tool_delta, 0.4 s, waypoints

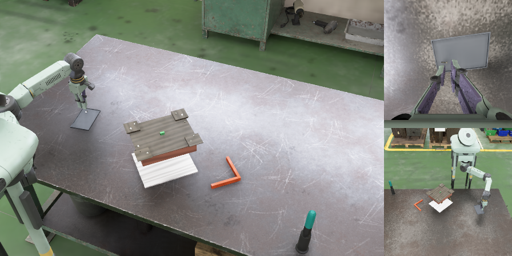R -547 1384 1636, 0 100 0, -37 0 -93, 12. Base. Camera 1448, -1 69 73, 100 1 0

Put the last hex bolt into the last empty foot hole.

R502502508500500563500 B500500500
